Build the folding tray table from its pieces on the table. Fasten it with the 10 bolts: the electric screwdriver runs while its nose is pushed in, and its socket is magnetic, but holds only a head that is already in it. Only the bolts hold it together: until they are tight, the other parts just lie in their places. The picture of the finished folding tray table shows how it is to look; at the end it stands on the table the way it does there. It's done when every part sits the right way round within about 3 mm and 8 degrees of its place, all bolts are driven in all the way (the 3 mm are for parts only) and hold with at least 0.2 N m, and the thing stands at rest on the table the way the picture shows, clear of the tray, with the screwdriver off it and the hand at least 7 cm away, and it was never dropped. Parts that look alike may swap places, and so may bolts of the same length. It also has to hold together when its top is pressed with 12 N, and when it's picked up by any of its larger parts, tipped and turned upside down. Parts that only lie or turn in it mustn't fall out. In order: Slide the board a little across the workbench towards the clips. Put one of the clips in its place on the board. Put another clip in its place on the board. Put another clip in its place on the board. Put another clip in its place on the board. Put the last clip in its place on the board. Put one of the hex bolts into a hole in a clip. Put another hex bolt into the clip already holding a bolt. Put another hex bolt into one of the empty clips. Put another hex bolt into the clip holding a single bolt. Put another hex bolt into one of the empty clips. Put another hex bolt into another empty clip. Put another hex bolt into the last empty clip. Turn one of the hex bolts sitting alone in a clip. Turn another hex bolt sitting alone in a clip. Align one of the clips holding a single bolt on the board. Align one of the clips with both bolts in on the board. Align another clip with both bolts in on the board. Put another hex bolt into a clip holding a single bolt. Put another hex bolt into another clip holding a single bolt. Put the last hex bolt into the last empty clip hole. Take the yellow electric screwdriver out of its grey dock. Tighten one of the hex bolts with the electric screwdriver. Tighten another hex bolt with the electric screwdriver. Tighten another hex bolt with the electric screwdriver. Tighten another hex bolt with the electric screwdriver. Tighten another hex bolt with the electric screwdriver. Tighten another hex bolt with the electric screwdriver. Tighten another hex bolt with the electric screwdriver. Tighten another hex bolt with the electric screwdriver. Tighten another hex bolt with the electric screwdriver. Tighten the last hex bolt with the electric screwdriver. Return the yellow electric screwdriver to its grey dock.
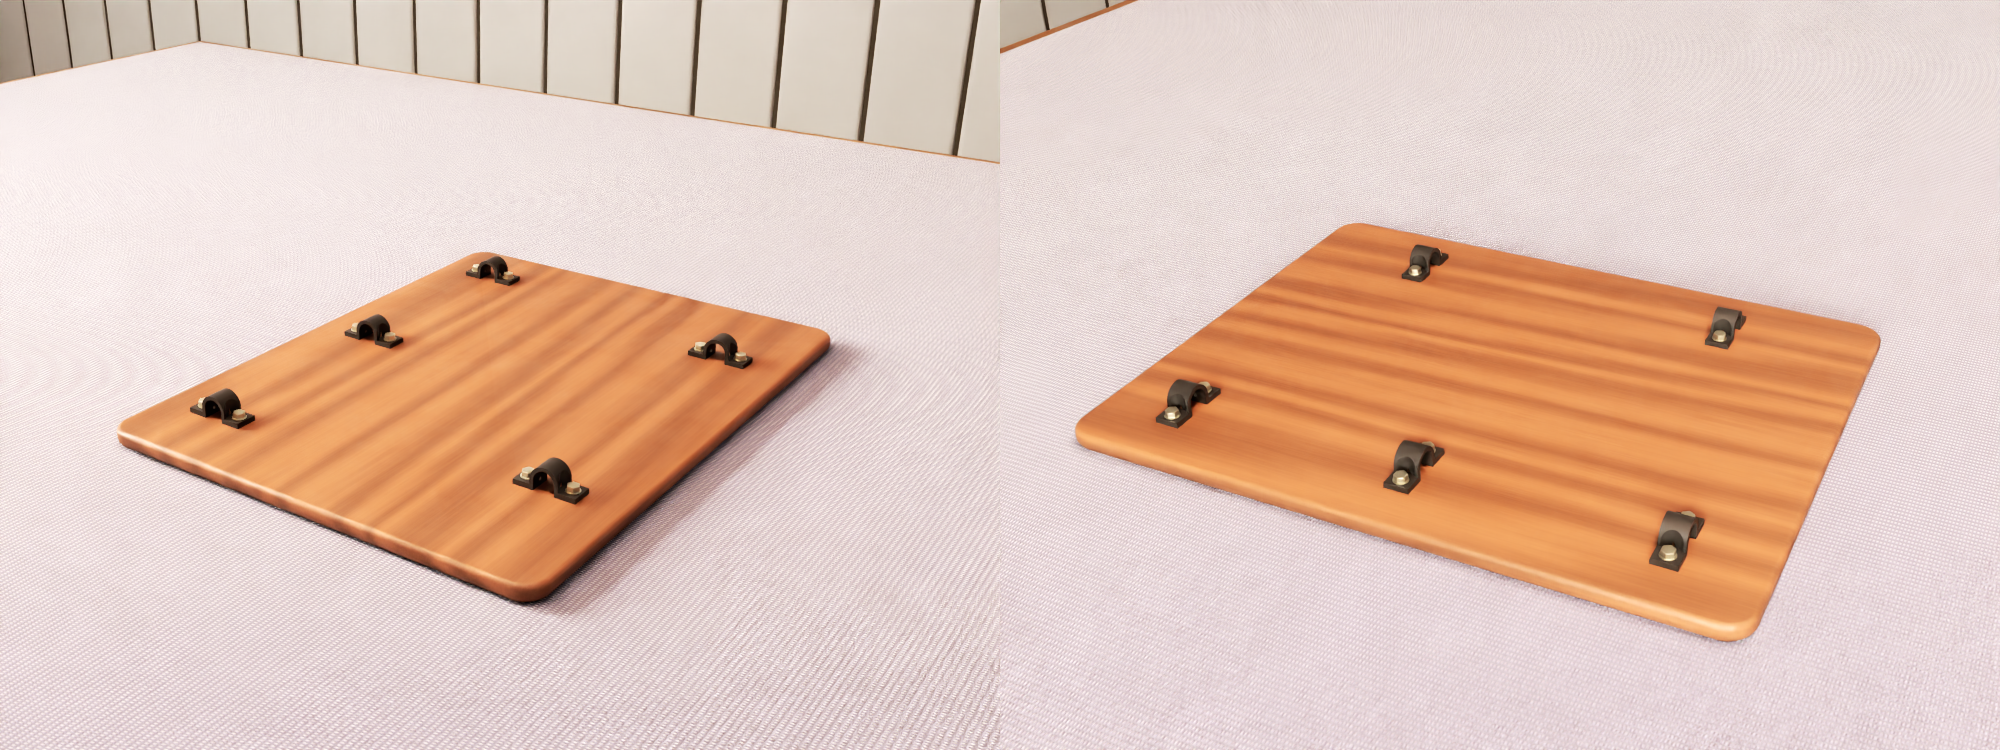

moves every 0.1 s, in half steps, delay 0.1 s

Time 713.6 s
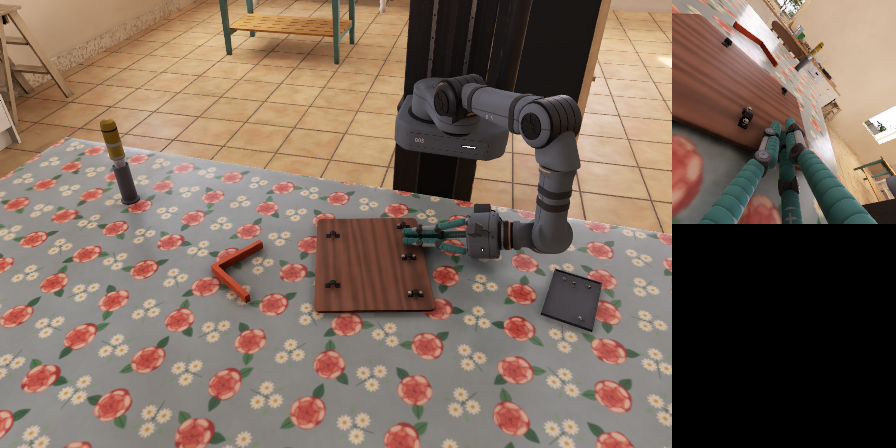C537 R541686482407523529479403509010e602613477

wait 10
R500502500
R500506500
hold
hold
hold
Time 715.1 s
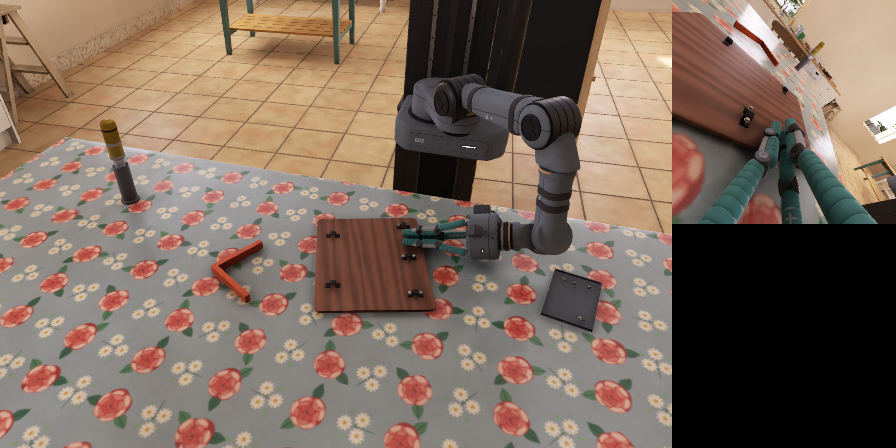C537 R541687482407523529479403509010e602614477

hold
hold
hold
hold
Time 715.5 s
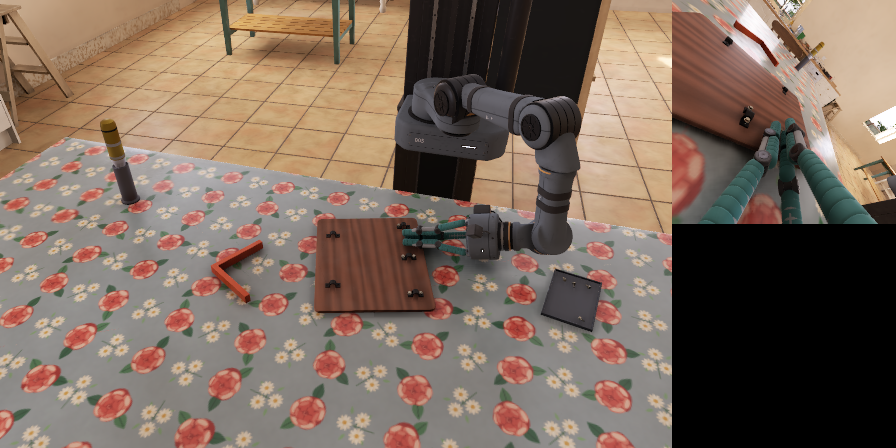C537 R541687482407523529479403509010e602614477

hold
hold
R500502500
hold
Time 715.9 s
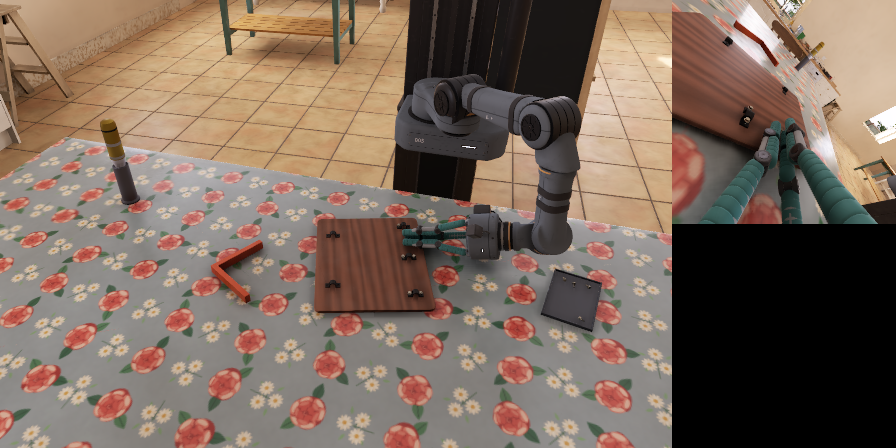C537 R541687482407523529479403509010e602614477

hold
hold
hold
hold
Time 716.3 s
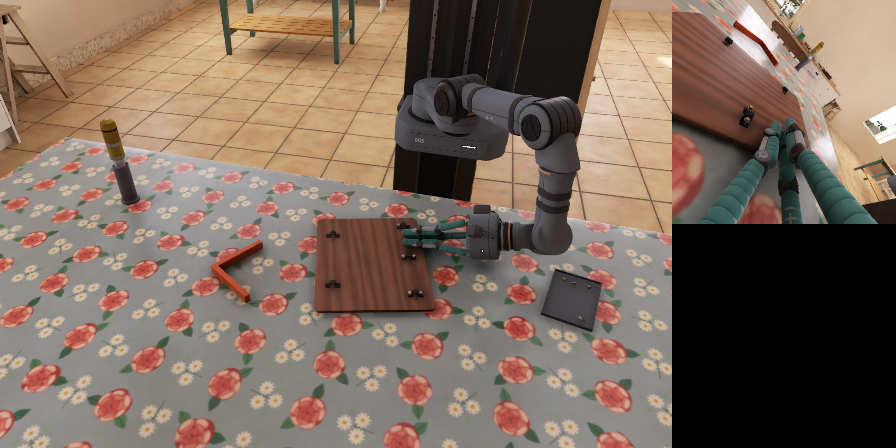C537 R541687482407523529479403509010e602614477

hold
hold
hold
hold
hold
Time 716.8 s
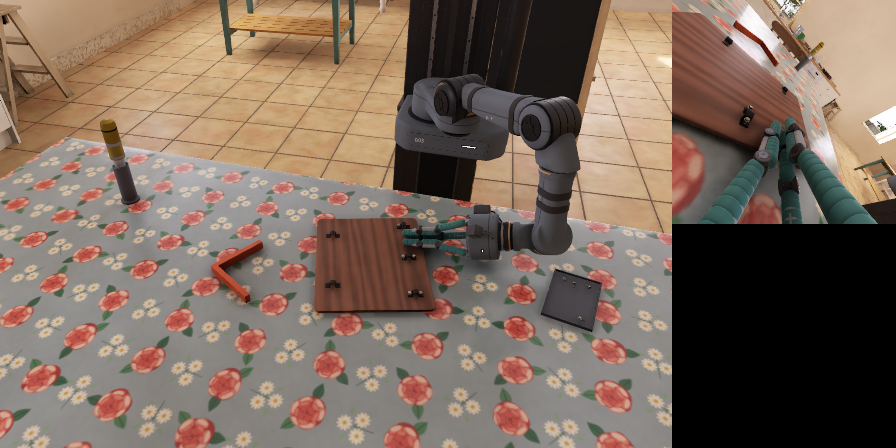C537 R541687482407523529479403509010e602614477

hold
R500502500500500500505
hold
hold
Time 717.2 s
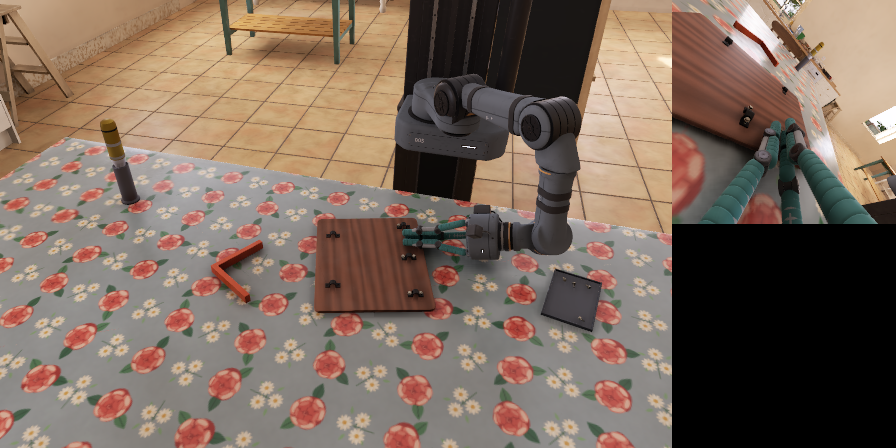C537 R541687482407523529479403509015e602614477

hold
hold
hold
hold
hold
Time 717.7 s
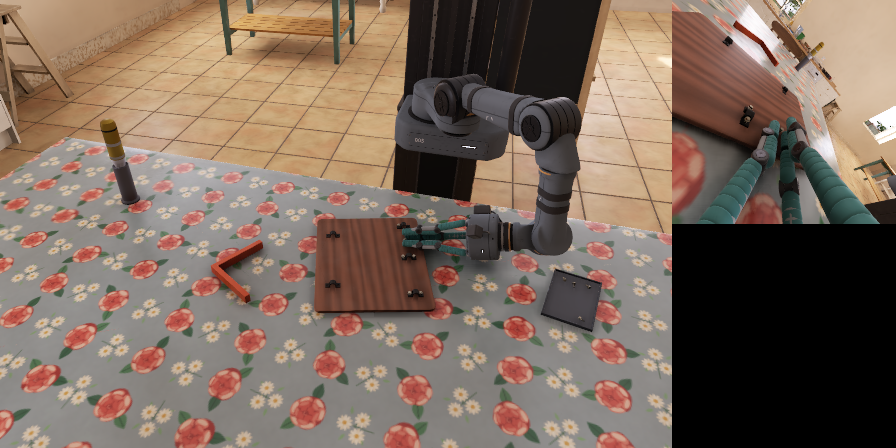C537 R541687482407523529479403509014e602614477

hold
hold
hold
hold
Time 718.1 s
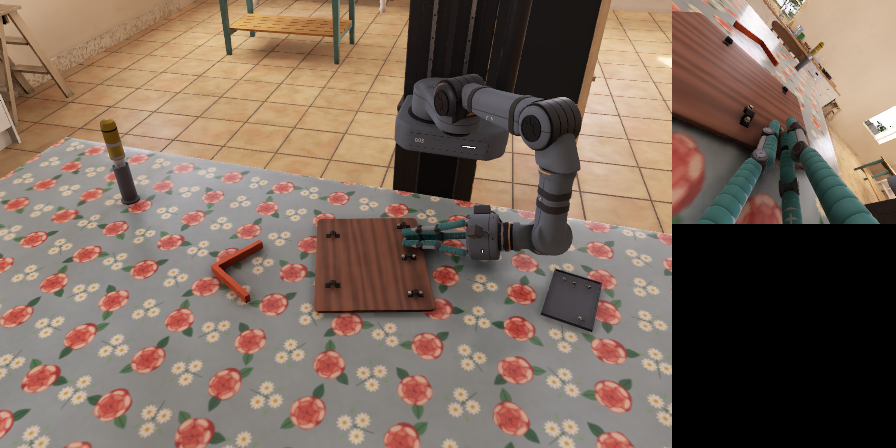C537 R541687482407523529479403509014e602614477

hold
hold
hold
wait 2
R503492499
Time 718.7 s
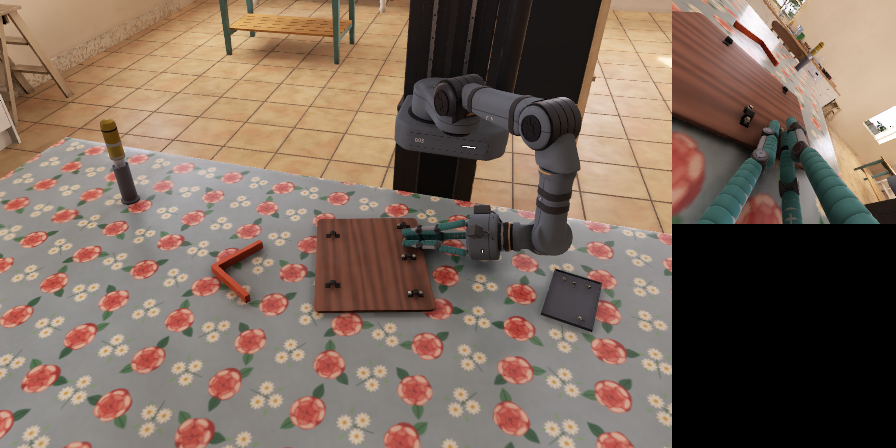C537 R541687482407523529479403509014e602614477

R505480497498500499500
R508468496488502498500
R509460497475506499503
R508470496463510499500
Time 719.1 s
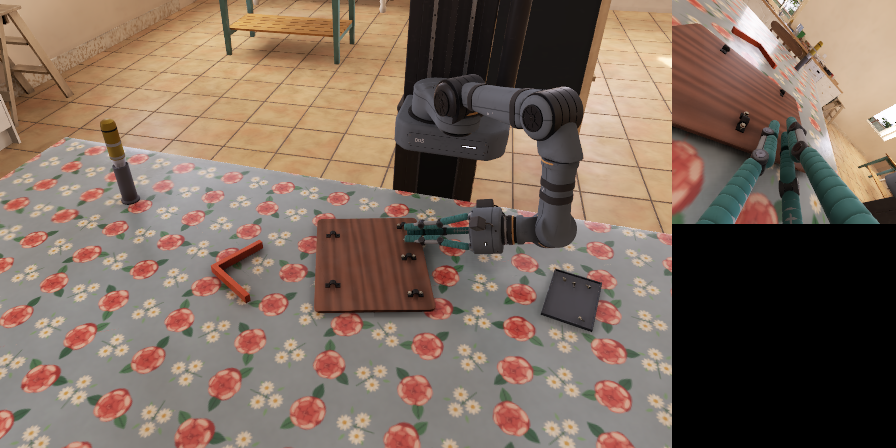C537 R542681481408527528478404518018e602606479

R504484499452516500500
R500494500444520499500
R497498501440524498500
R497500501440526496500
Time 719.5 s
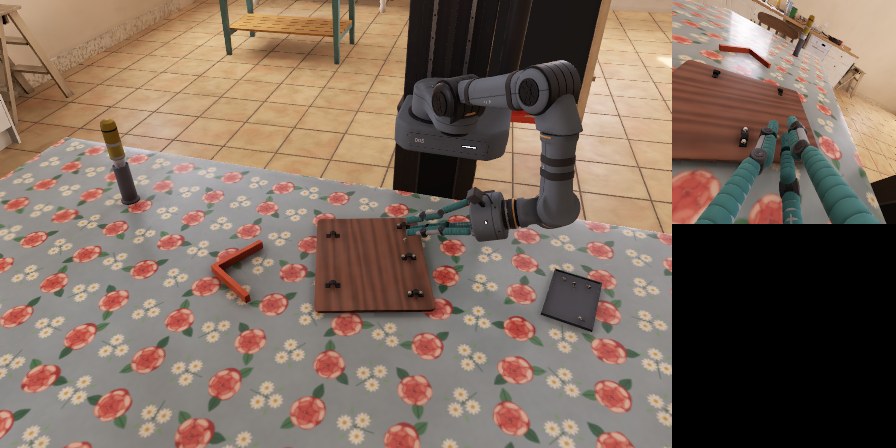C537 R542679481413541527483423562018e598596483

R496500499439528495500
R496500501439532495500
R497500501441534494500
R497500501444536493500
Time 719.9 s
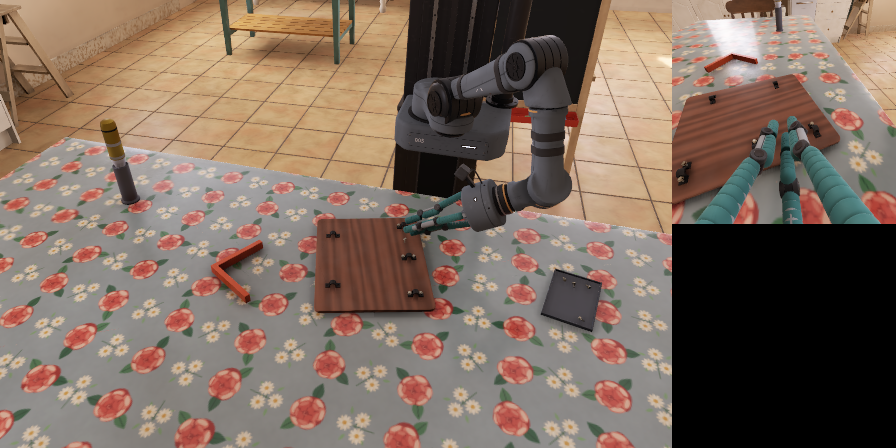C537 R542679481421557524498459591018e591585488

R498500499445540493500
R498502499447542494500
R496502501447544494500
R495502503450546493500
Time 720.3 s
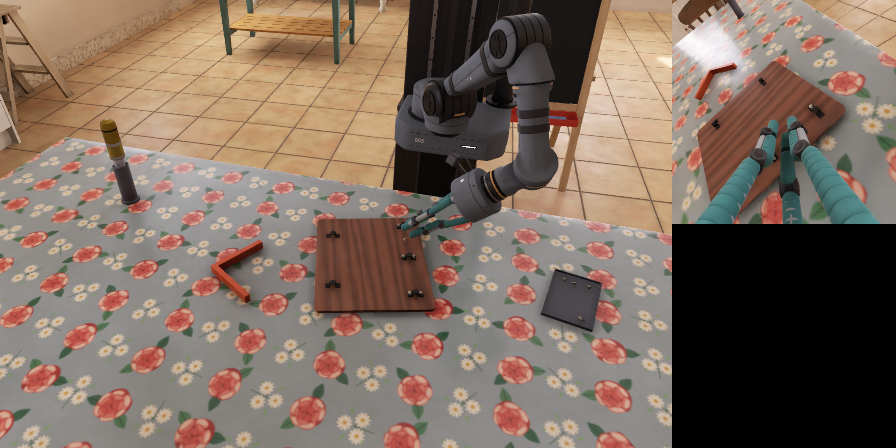C537 R541679481431569522523493597018e583578493

R495502503452546491500
R496502501455548490500
R497502503455550490500
R495502503457552491500
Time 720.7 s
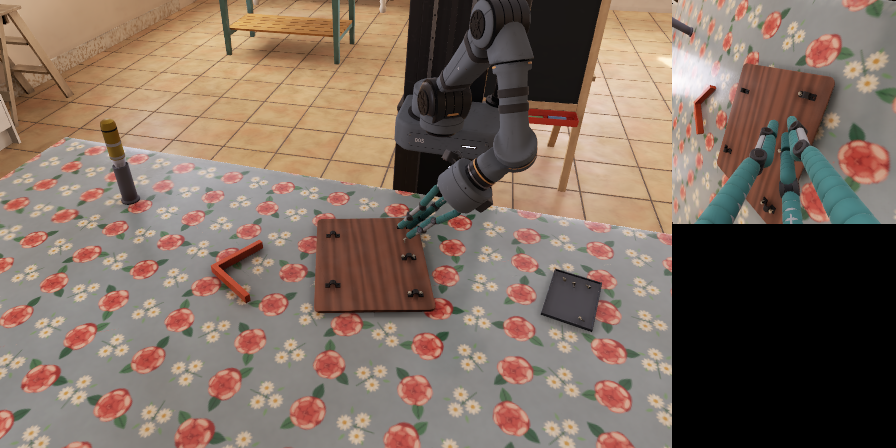C537 R540680482445582517560525576018e574571500

R496502501459554489500
R496500501464556487500
R496500499466556487500
R496500501468558488500
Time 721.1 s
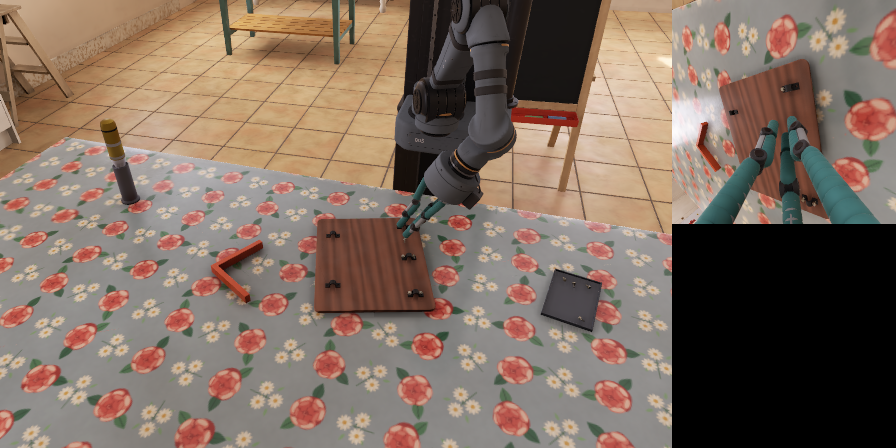C537 R539680482457589514584533542018e566567506

R496502501469558486500
R496502501471560485500
R496502501474560483500
R496502501478560485500
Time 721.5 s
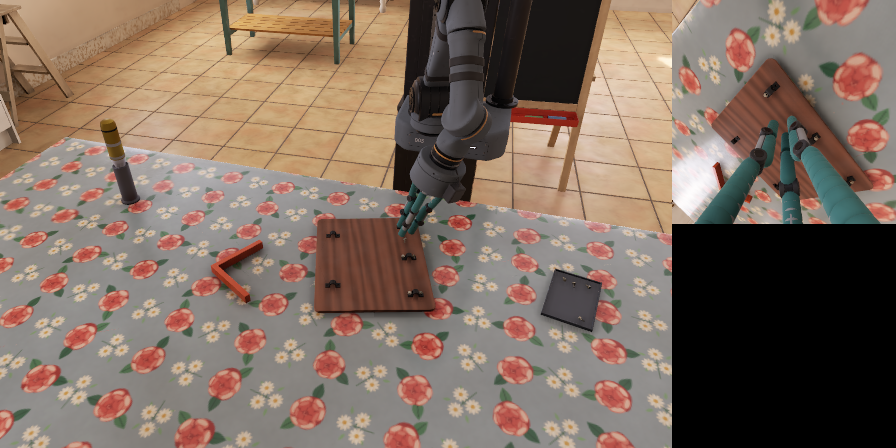C537 R538680482475596509596526487018e558564512

R497504503480562483500
R497504503483564482500
R497504501485562481500
R496504501487560481500
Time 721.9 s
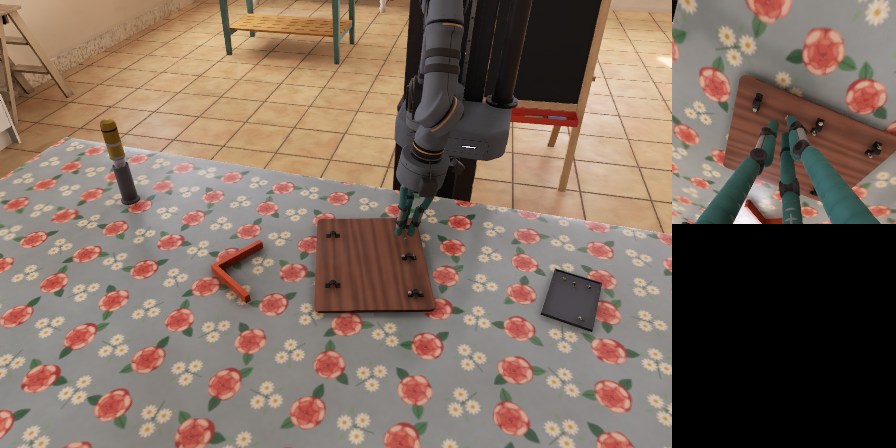C537 R538681483490599505584512447018e551562516

R496502501489558482500
R497502501493548483500
R497502501496538486500
R498502499499528489500
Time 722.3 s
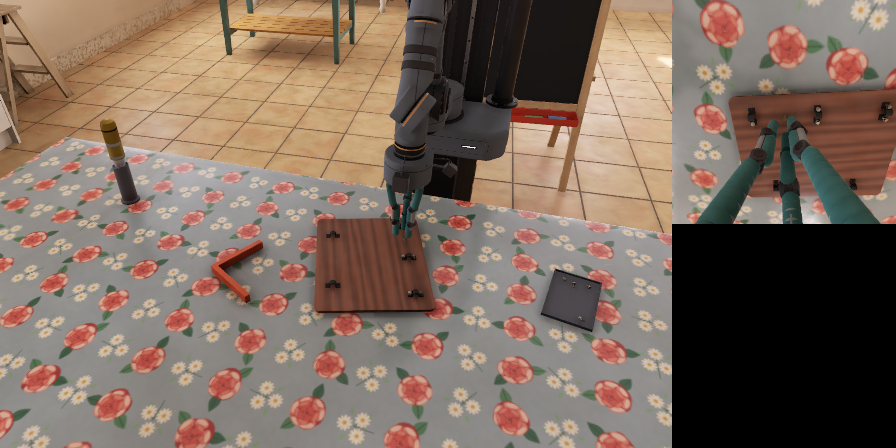C537 R537682483503600501560499420018e545562518

R498502499500522494500
R500502500499512496500
hold
hold
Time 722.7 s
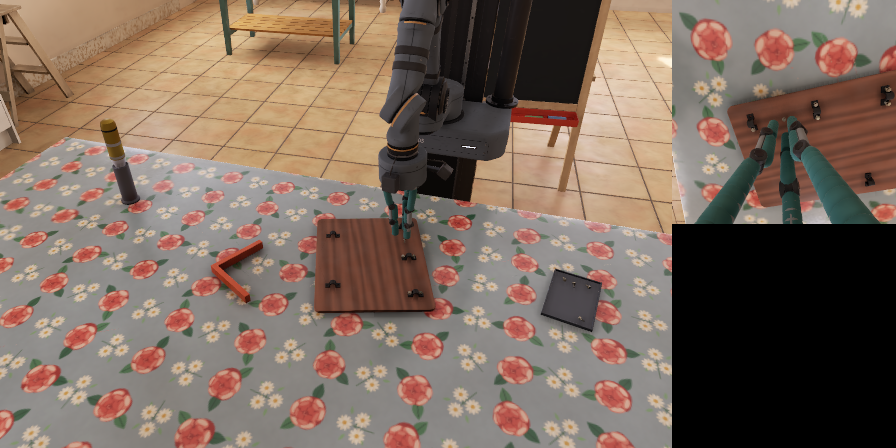C537 R537682483507600500551497414018e543563518

hold
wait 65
R498504499
R499516497
R499528497501500498500
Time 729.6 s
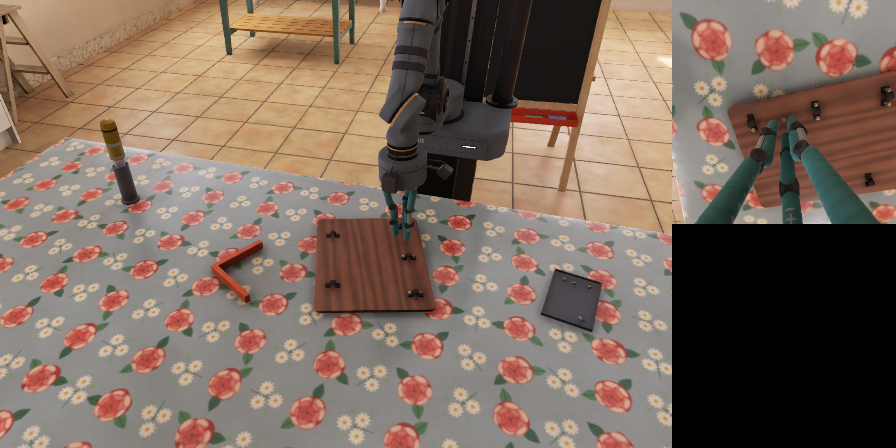C537 R537683483507600500551497414018e543563517

R498528499
R498514499
hold
hold
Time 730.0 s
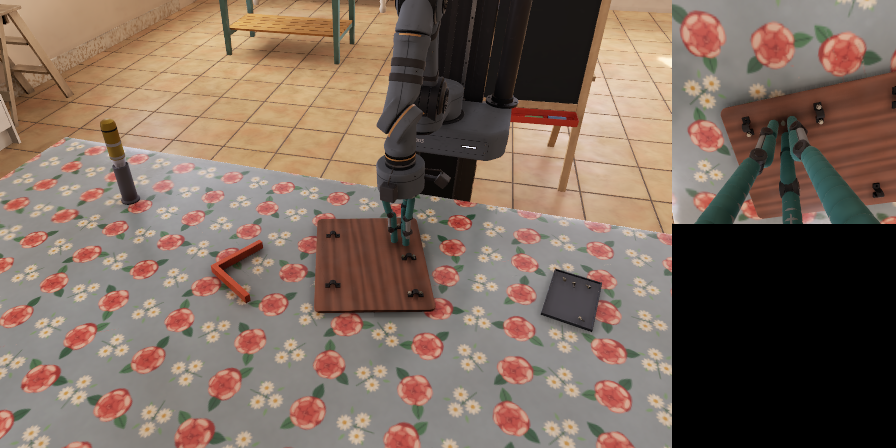C537 R537687483508600501551497414018e541565514

hold
hold
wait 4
R500500500500500500490
hold
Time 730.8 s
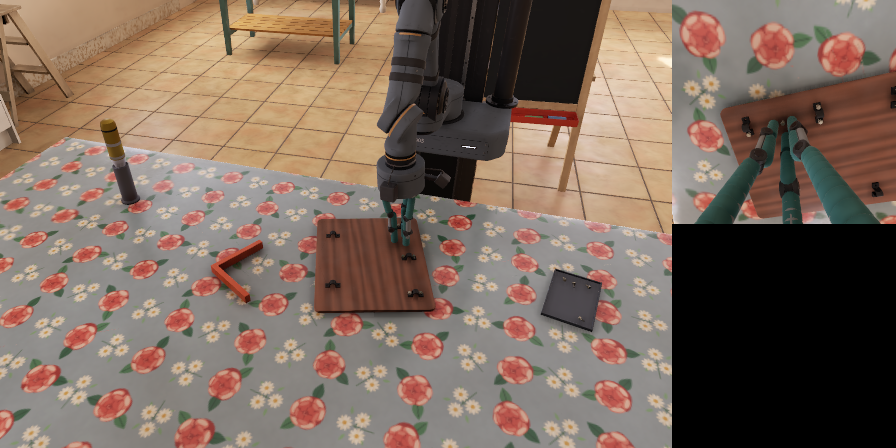C537 R537687483508600500551497414017e542565514

hold
hold
hold
hold
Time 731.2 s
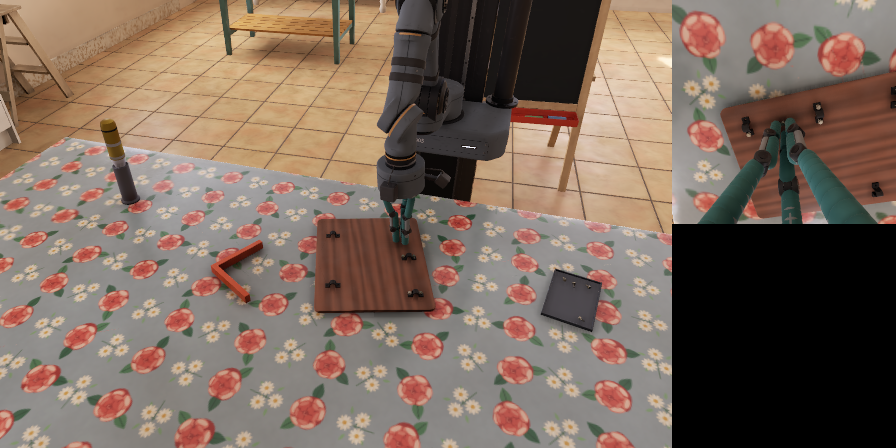C537 R537687483508600501551497414010e542565514

hold
hold
hold
hold
hold
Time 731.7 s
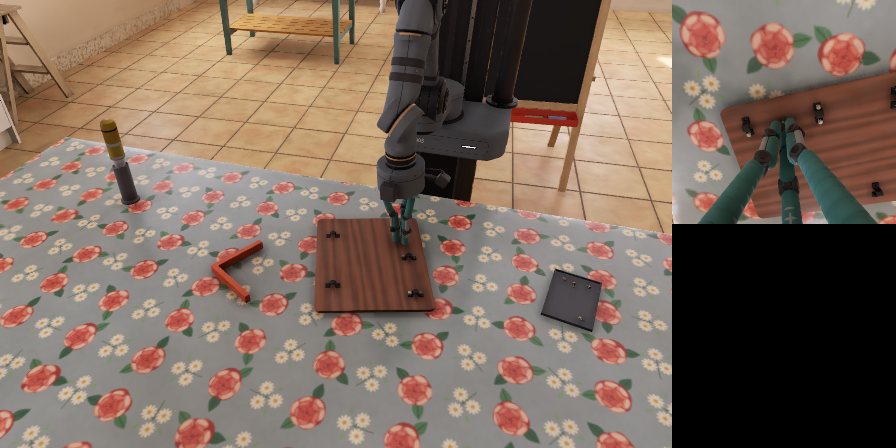C537 R537687483508600501551497414010e542565514

hold
hold
hold
hold
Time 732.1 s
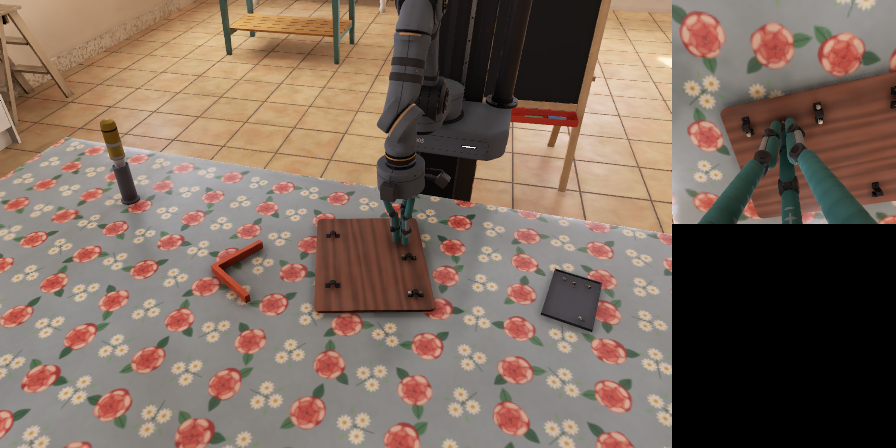C537 R537687483508600501551497414010e542565514

hold
hold
R500490500
R496480499
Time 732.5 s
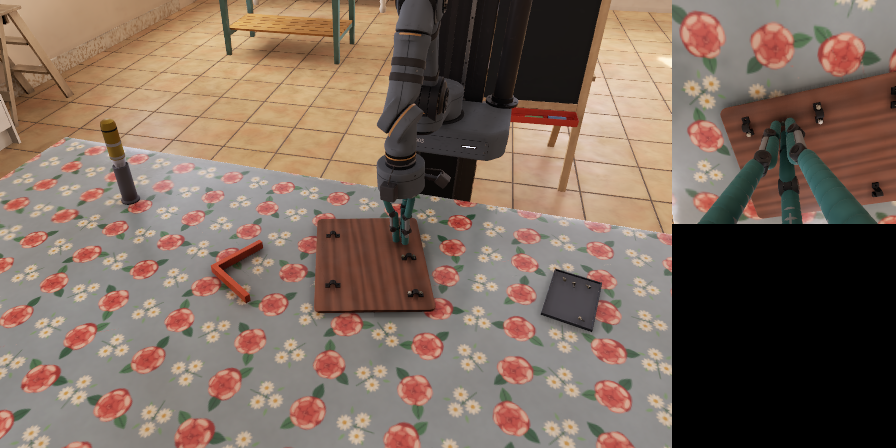C537 R537686483508600501551497414010e542564515

R481476486
R463478472
R445486455
R432494449
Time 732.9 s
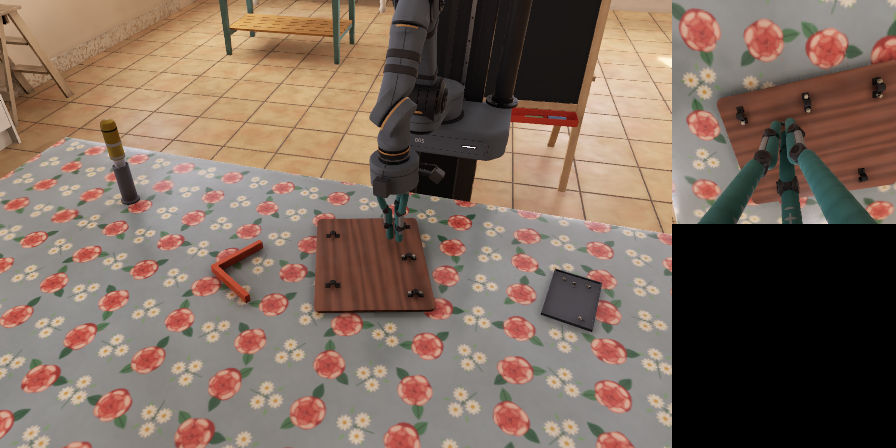C537 R529682477508600501551497414010e538565514

R426500443
R424502441
R422502440
R421502439
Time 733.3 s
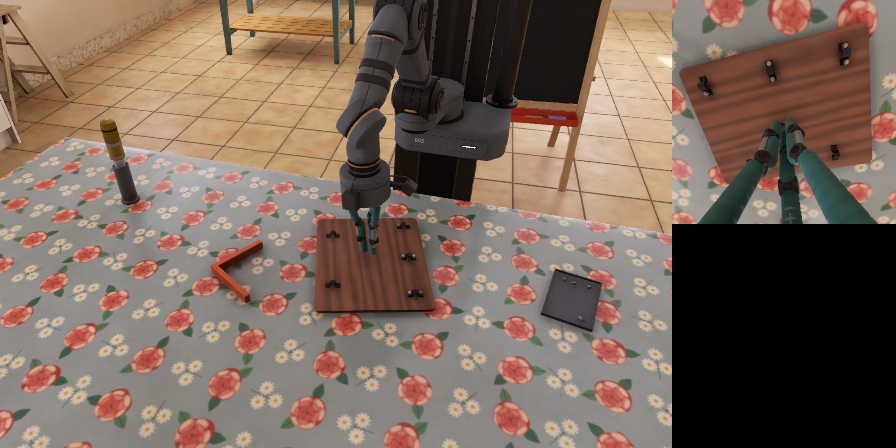C537 R513682464508600502551497414010e528573506

R422502440497500503500
R426502441
R439500447
R449500455
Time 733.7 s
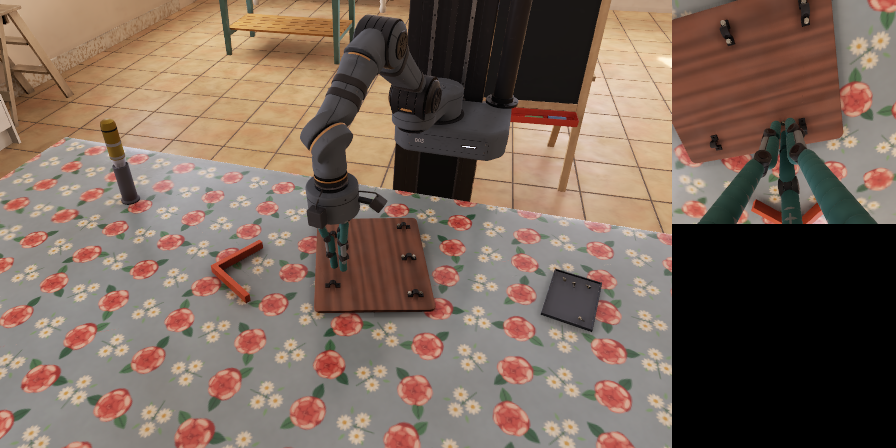C537 R497682451507600501551497414010e519584498

R464500468
R475500480
R487500489
R495500496
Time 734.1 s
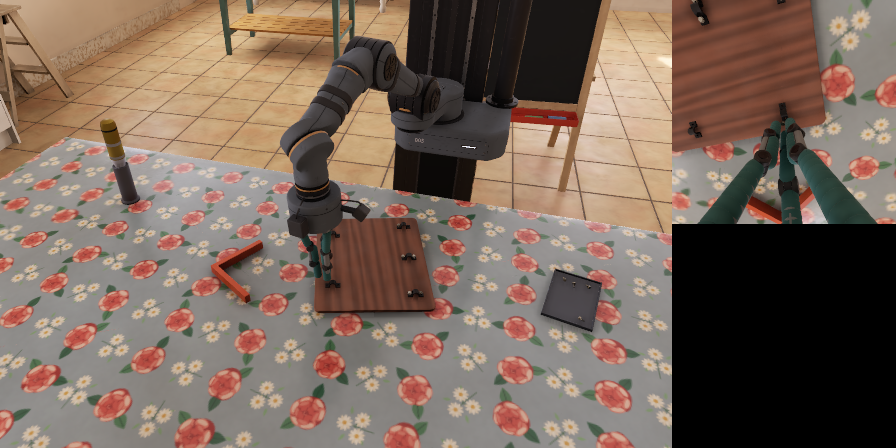C537 R492682447507600501551497414010e515590495

hold
hold
hold
hold
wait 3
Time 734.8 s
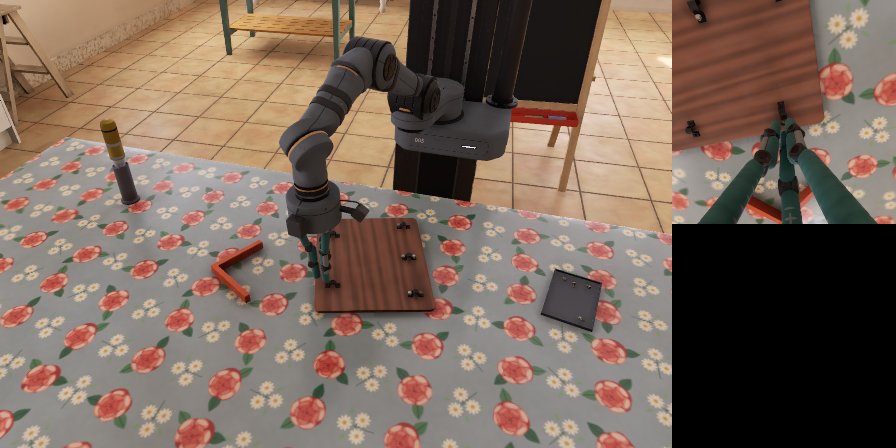C537 R492682447506600500551497414010e516590495

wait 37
R500504500
R501514498
R503522499
R502520501
R500510500
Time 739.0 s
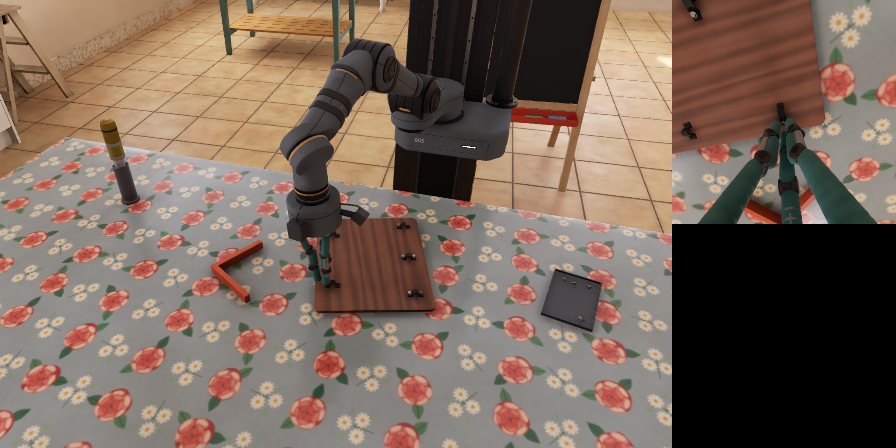C537 R492685447507600500551497414010e515591495

R500502500
R500500500
hold
hold
hold
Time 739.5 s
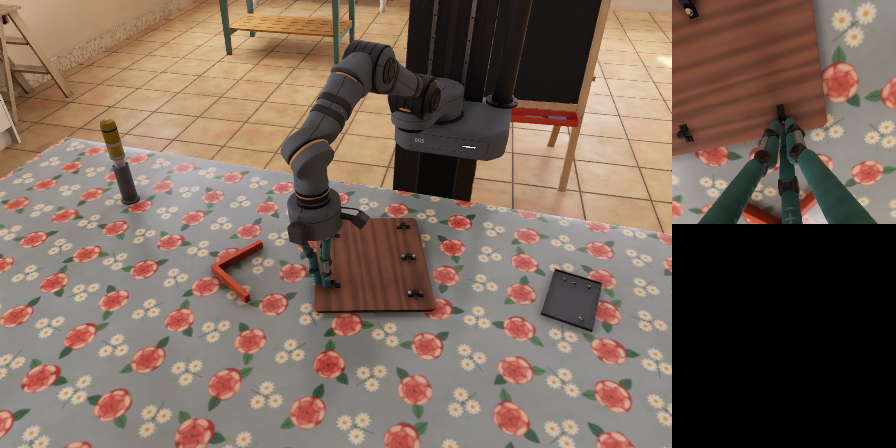C537 R492686447507600500551497414010e515591495

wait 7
R500504500
R500506500e505510497
R500506500
hold
hold
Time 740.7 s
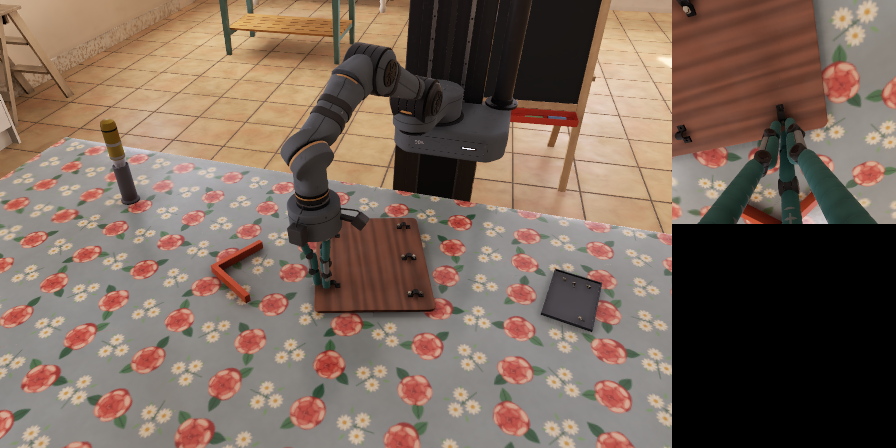C537 R492687447506600500551497414010e516593494

hold
hold
hold
hold
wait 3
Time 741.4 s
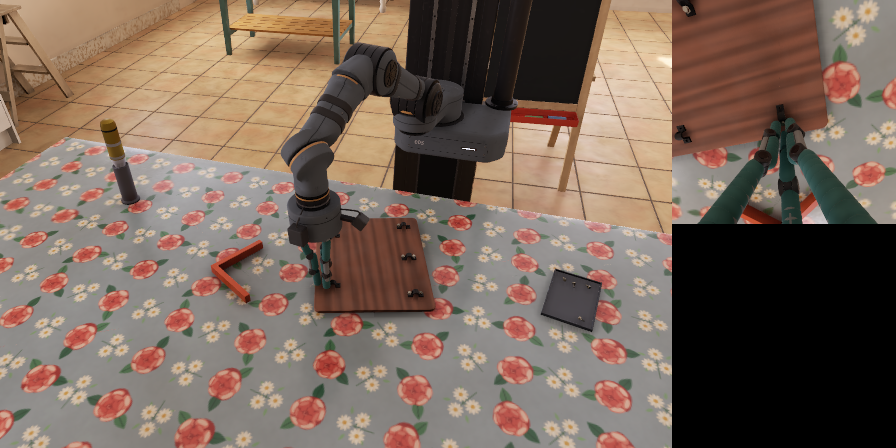C537 R492687447507600500551497414009e516593494

R500500500500500500508
hold
hold
hold
hold
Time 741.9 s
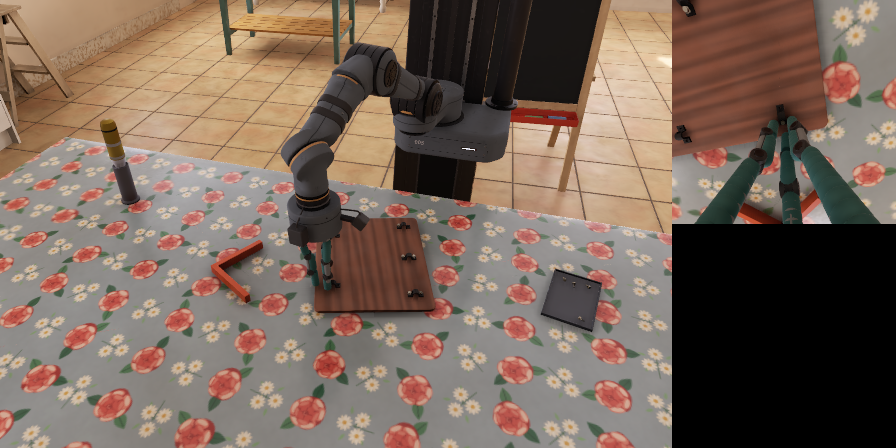C537 R492687447507600500551497414018e516593494

hold
hold
hold
hold
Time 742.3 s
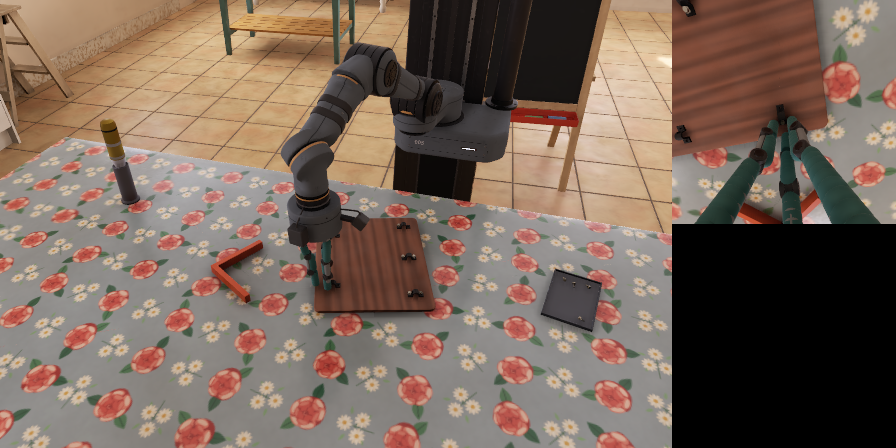C537 R492687447507600500551497414018e516593494

hold
hold
hold
hold
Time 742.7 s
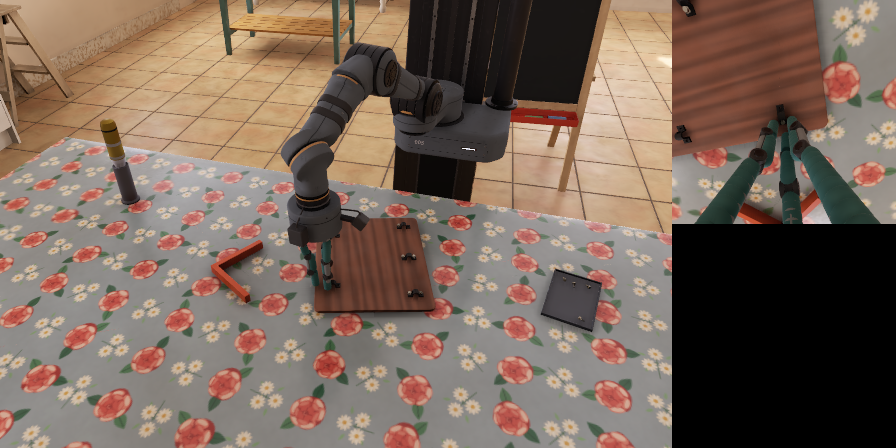C537 R492687447507600500551497414018e516593494

hold
hold
hold
hold
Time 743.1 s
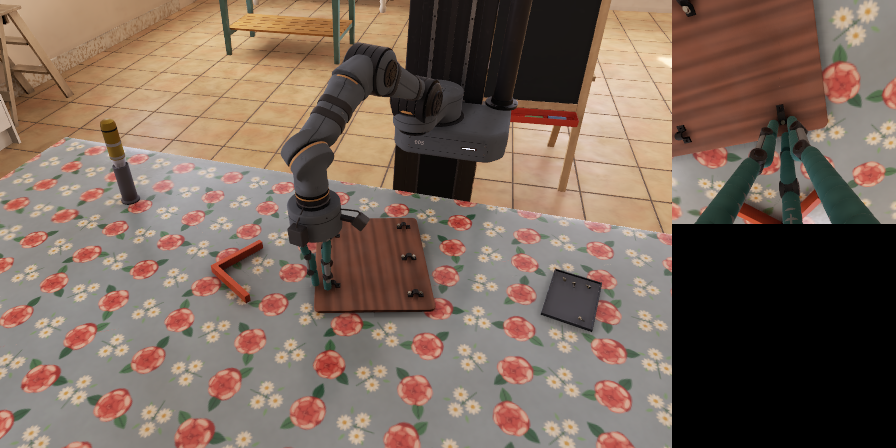C537 R492687447507600500551497414018e516593494

hold
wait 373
R500498500
R500488500
R504476499
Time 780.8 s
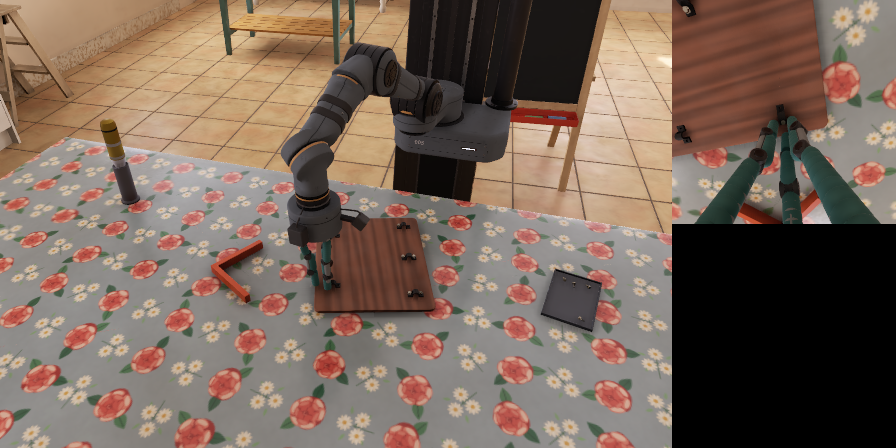C537 R492686447506600500551497414018e516592495

R530470499500502500500
R560470496500504500497
R583478495500504500500
R594488494500504500500
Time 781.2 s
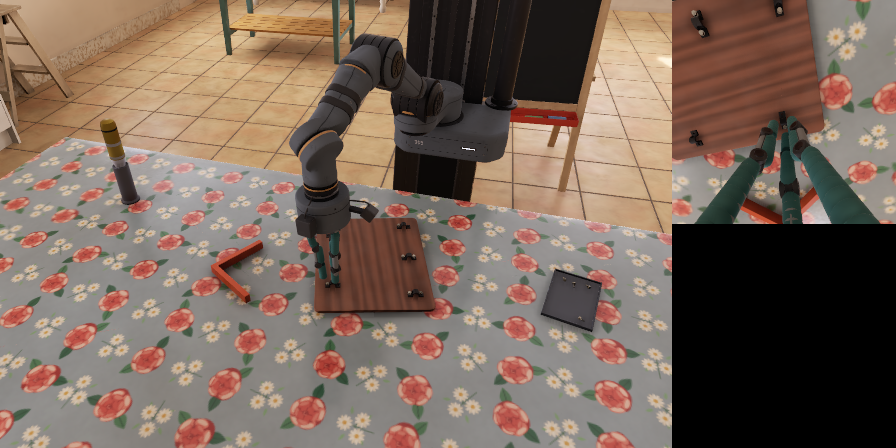C537 R501680447506600500549496413015e524585496

R596496495500506500500
R597502497500506500500
R601504498501506498500
R603502499501506498500
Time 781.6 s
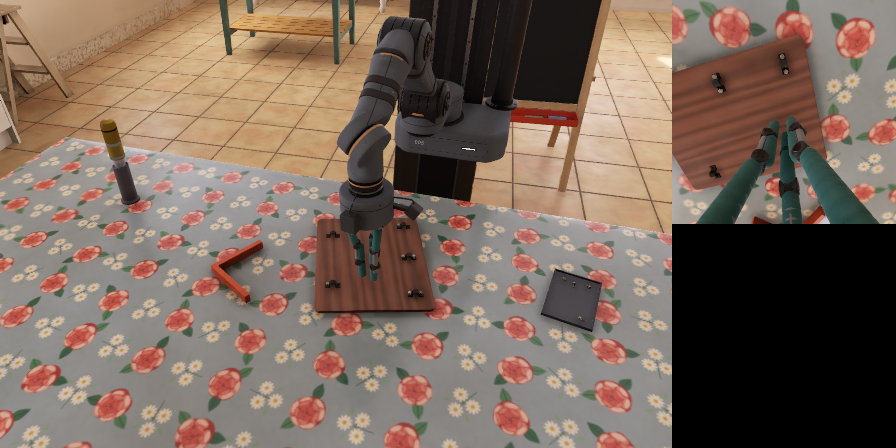C537 R525680446506600499545496411015e537579496

R603502499501506498500
R604504501500506500500
R605504500500506500500
R606506498500506500500
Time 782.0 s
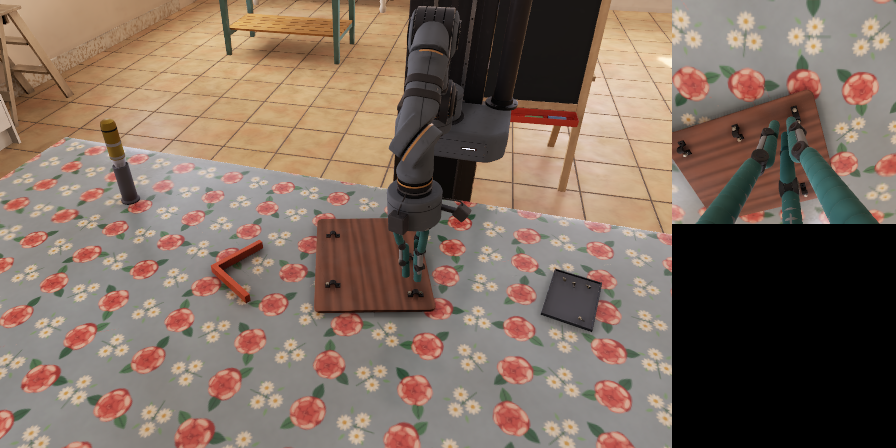C537 R547681446506600498541495409015e551576496

R606504496501504498500
R606502496501504498500
R605500500500506500500
R604500501500506500500
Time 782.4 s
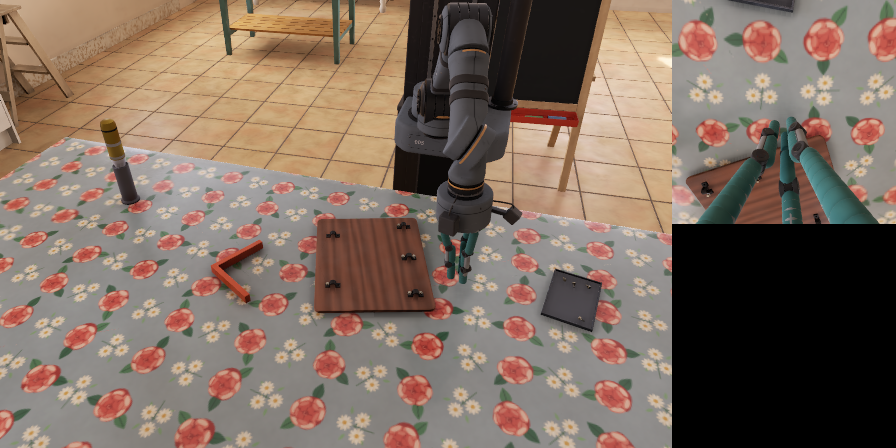C537 R567681445507600498538496408015e565575496

R604500501498506499500
R605502500499506497500
R605504500501506498500
R605506500500506500500
